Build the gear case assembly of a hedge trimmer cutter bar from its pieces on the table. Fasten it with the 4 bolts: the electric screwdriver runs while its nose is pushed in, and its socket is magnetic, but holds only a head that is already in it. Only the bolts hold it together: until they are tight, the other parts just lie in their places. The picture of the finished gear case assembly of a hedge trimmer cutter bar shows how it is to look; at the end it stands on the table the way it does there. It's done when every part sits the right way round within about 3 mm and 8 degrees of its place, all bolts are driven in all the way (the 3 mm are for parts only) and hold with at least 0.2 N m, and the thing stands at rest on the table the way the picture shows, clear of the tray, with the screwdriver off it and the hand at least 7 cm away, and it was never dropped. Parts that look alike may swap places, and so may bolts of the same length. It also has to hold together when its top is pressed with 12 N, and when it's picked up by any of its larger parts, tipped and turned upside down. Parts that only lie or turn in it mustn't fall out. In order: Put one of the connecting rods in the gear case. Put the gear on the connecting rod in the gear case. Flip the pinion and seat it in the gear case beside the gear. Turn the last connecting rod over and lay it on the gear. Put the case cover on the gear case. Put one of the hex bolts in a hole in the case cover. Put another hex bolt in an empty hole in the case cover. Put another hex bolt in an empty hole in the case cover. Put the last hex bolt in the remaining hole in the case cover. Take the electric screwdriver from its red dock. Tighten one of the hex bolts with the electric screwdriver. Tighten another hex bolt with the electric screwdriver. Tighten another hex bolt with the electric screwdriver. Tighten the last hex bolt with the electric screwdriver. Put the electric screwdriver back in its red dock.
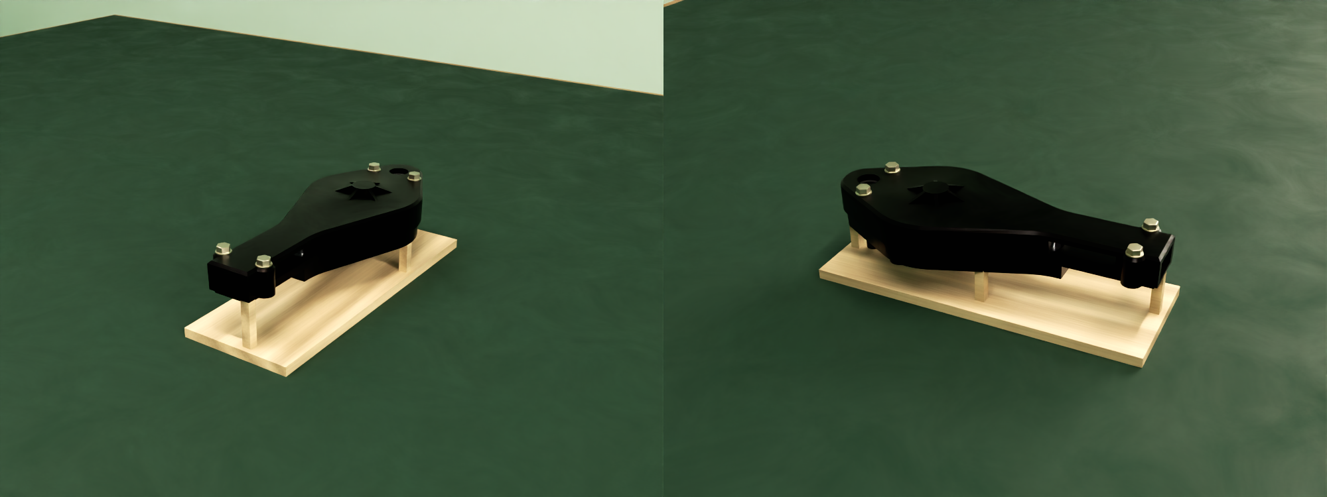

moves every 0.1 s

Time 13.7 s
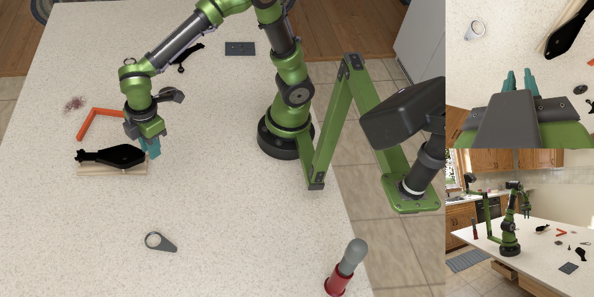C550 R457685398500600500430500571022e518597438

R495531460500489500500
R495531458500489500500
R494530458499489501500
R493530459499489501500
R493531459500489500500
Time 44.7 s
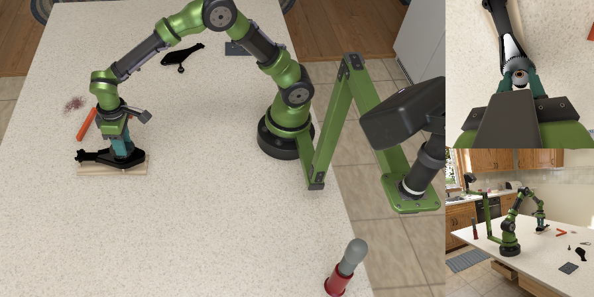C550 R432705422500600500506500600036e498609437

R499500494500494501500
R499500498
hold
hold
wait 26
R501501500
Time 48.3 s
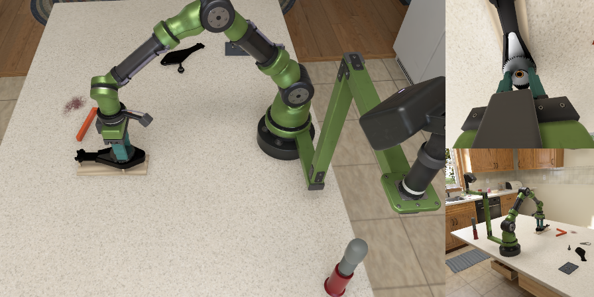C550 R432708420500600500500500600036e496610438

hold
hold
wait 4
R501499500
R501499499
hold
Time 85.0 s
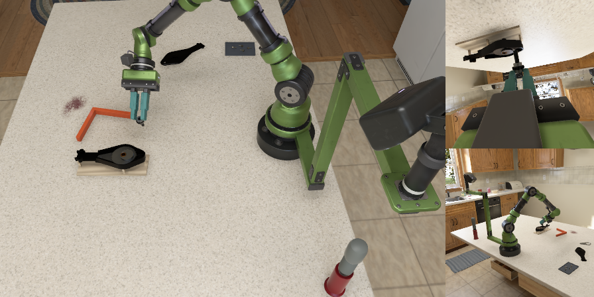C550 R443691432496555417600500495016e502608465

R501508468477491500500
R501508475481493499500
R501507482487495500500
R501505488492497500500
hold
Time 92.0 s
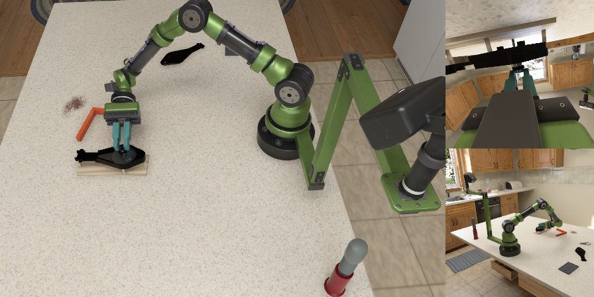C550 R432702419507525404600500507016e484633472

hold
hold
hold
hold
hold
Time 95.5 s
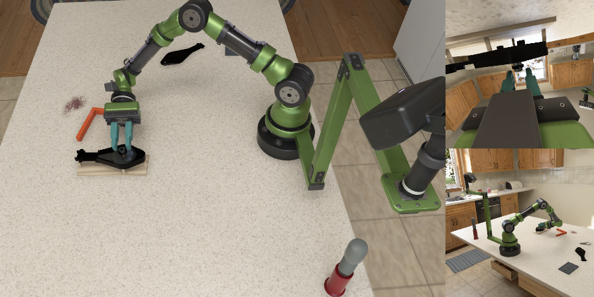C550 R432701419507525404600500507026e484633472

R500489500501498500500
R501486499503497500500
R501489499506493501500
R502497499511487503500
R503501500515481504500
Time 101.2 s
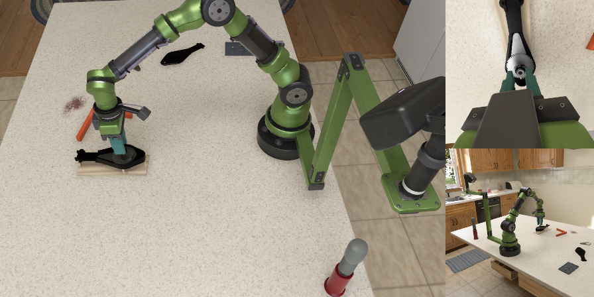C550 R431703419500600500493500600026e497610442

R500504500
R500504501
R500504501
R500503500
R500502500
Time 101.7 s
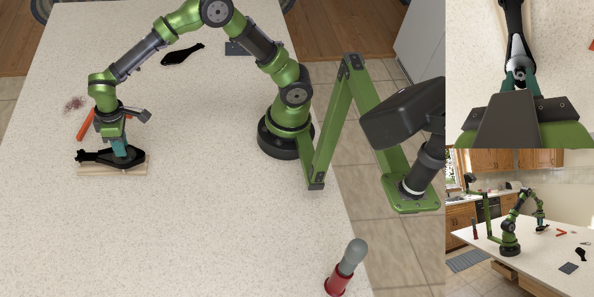C550 R431705420500600500493500600026e496610442

hold
hold
hold
R500500500500500500474
hold
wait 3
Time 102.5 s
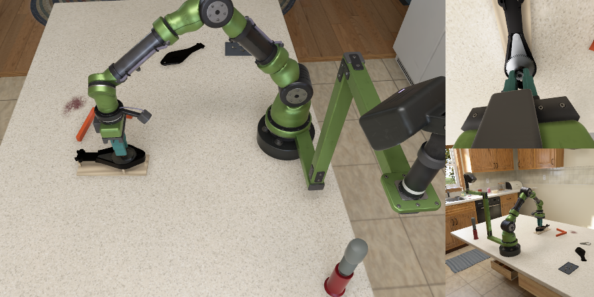C550 R431705420500600500493500600016e496610442

hold
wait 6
R500495501
R501490501
R500486500
R499485499
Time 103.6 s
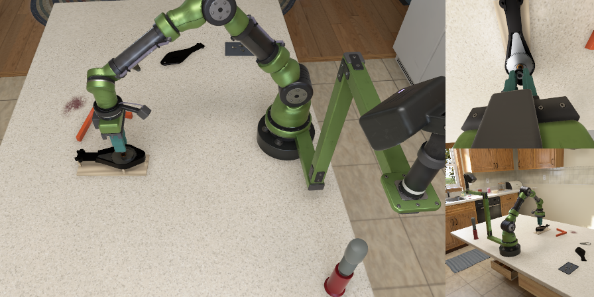C550 R431701420500600500494500600016e497609442

R500488499500496500500
R502494500500490500500
R505499500500483500500
R506500500500477500500
R506500501500474500500
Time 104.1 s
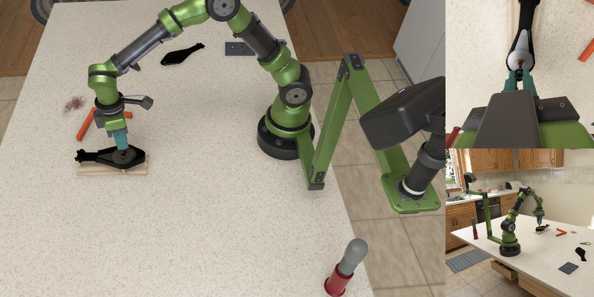C550 R433699420500600500470500595016e499608444

R507499500500472500500
R507500500500472500500
R507501500500472500500
R506501500500471500500
R506501501500471500500
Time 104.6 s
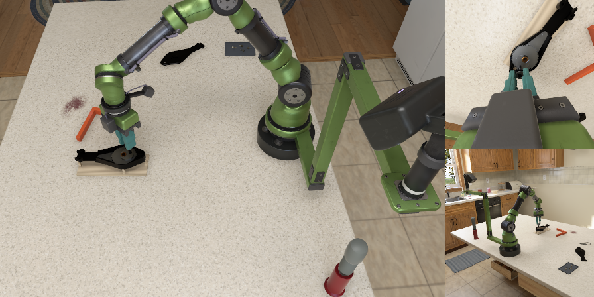C550 R437699420500600500425500567016e501606447

R506501501500472500500e501500509
R506500501500472500500
R507500501500471500500
R506500500500471500500
R506500500500474500500
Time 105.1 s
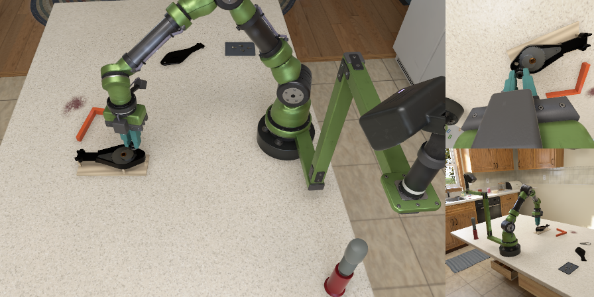C550 R440699420500600500401500514016e502606451

R506500500500477500500
R505499500500482500500
R503500500500488500500
R501500500500493500500
hold
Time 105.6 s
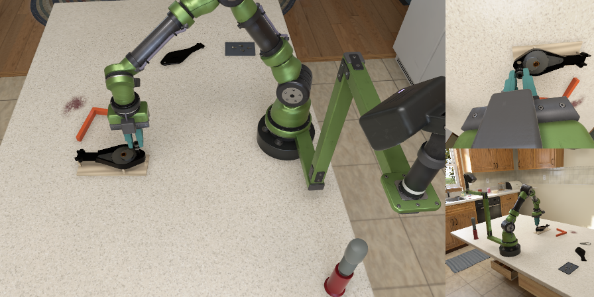C550 R442699420500600500401500488016e503605452

hold
hold
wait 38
R500502501
R501506502
R501508502
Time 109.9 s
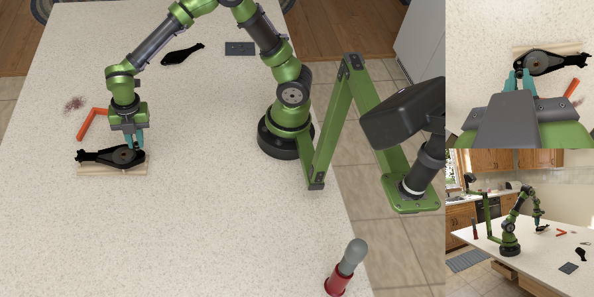C550 R442700420500600500401500488016e503605452

R501507500
R500506499
R500504500
R501503500
R501503500
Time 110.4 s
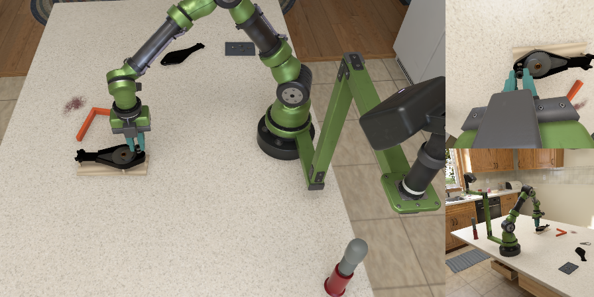C550 R443703420500600500401500488016e502606452

R500503499
hold
hold
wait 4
R499500501
hold
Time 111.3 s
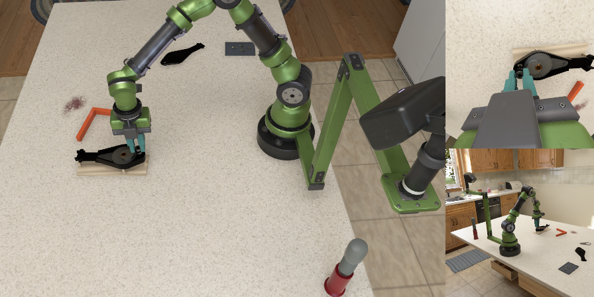C550 R443704420500600500401500488016e501606452

hold
hold
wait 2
R500502500
R500504500
R500506500
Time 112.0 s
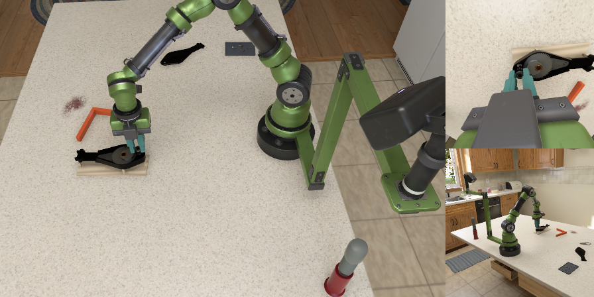C550 R442705420500600500401500488016e501607453

R500506499
R500500500
hold
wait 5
R500501500
R500502500
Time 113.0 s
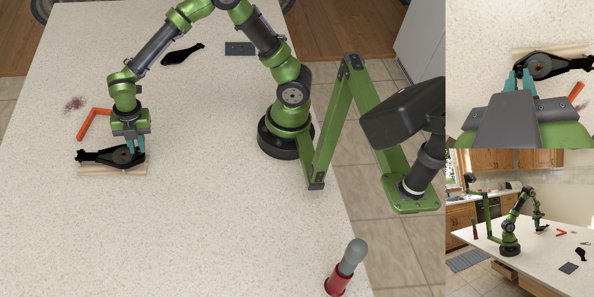C550 R442705420500600500401500488016e501607452

R500503500
hold
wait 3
R500502501
R500502502
R501502501
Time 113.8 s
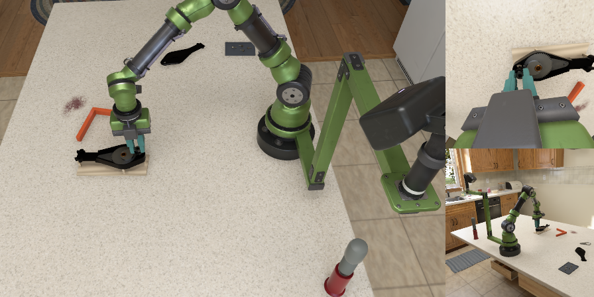C550 R442705420500600500401500488016e500607453

R502502500
R502502499
R501503498
R500503498
R499502500
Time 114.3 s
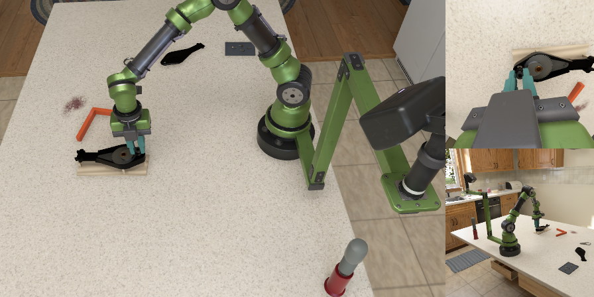C550 R442705420500600500401500488016e500607452

R498502502
R498503503
R499503503
R499502503
R500502503
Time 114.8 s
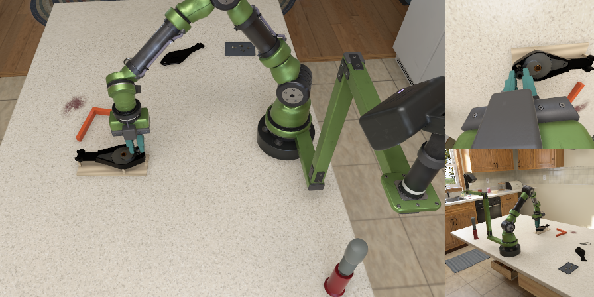C550 R442705420500600500401500488016e500607453

R501502503
R502502502
R503502500
R503503499
R503503499
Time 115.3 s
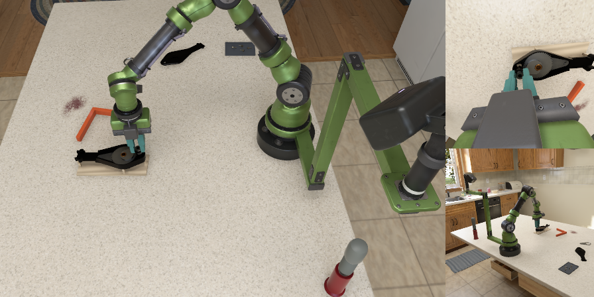C550 R442705421499600500401499488016e501607453

R503503499
R503503498
hold
R502502498
R502503498
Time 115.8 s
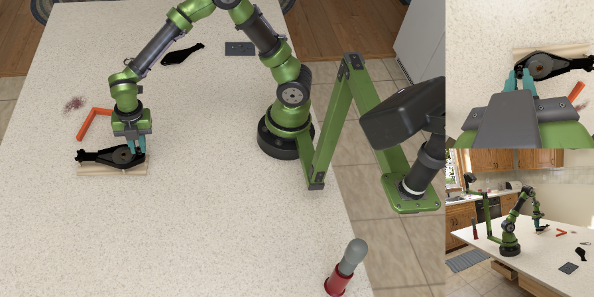C550 R443705420499600500401499488016e501606452

hold
R500503499
R499503499
R498502500
R500502501
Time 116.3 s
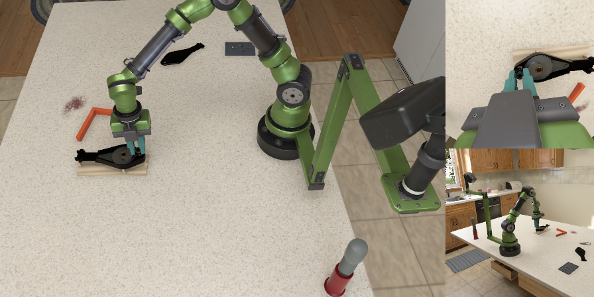C550 R443705419500600500401500488016e500607452

hold
R501503501
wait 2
R500503501
R499503502
R498503502
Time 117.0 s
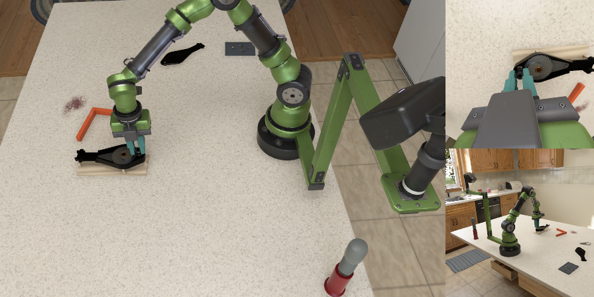C550 R442705419500600500401500488016e500607452

R497503502
R497502503
R497502503
R497502503
R498502503
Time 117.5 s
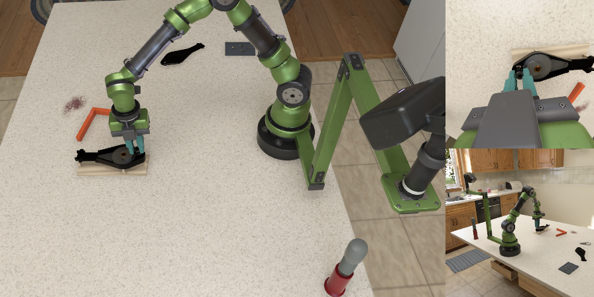C550 R442705420501600500401501488016e500607452

R498502503
R498502503
R499502502
R500502502
hold
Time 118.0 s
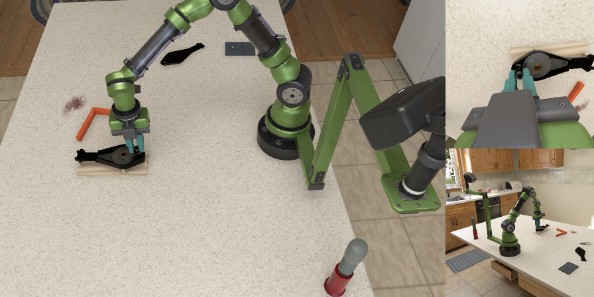C550 R442705421500600500401500488016e500607453

R501502501
R502502501
R503502501
R503502500
R503502500
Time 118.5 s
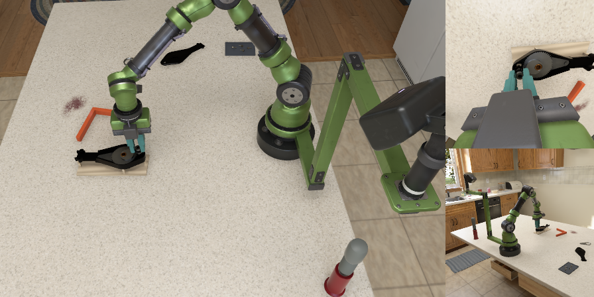C550 R442705421499600500401499488016e501607453

R503503499
R503503499
R503502498
hold
R503503498
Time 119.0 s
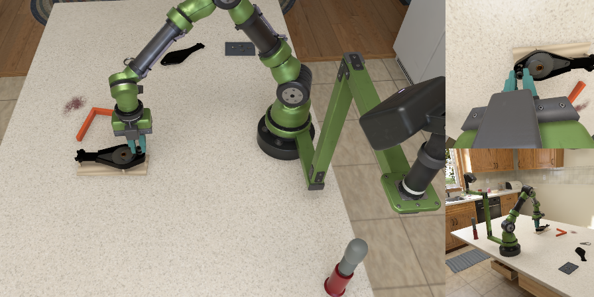C550 R443705421499600500401499488016e501606452

R502503498
R501503498
R501503498
hold
R501502499
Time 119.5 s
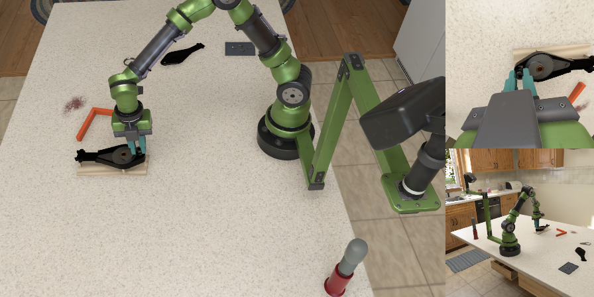C550 R443705420499600500401499488016e501607452

R500502499
R499503498
hold
R499502500
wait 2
R500502501
hold
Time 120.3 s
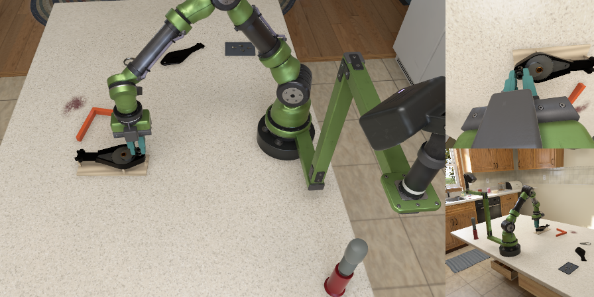C550 R443706419500600500401500488016e500607452

hold
R499502500
R498503501
R497502501
R499500500
R500501500
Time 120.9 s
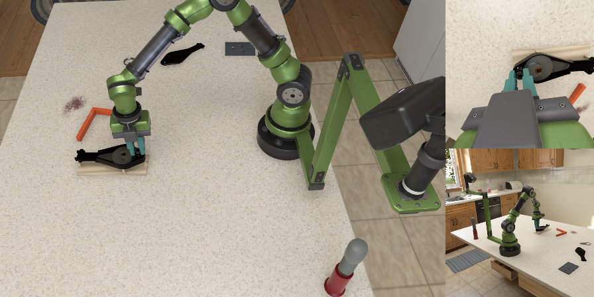C550 R442706420500600500401500488016e500607452

R501502500500500500500
R501502500
R500502500
R500503500
R500503500
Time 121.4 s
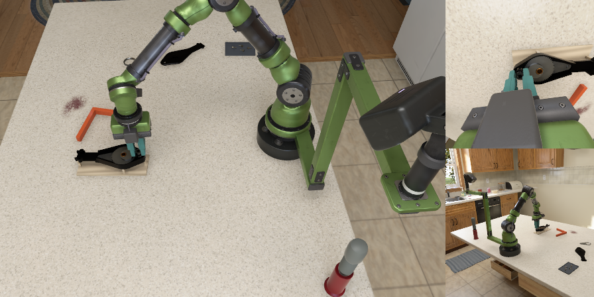C550 R442708420500600500401500489016e499608452

R500503500
R500502500
R500502500
R500503500
R500503500
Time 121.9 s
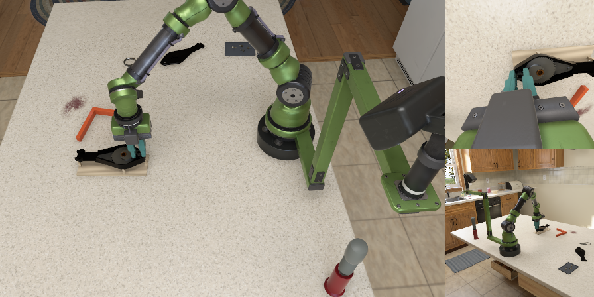C550 R442709420500600500401500489016e498608452

R500503499
R500502499
R500502499
R500503500
hold
hold
hold
R501503500
R501502500
hold
R500500500
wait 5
R500499500
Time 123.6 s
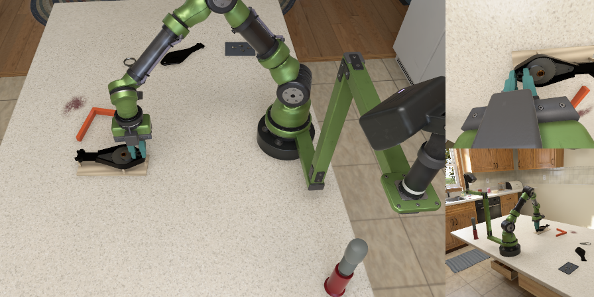C550 R442710420500600500401500488016e498609452

R500497500
R500496500
R500496500
R500497501
R500497501
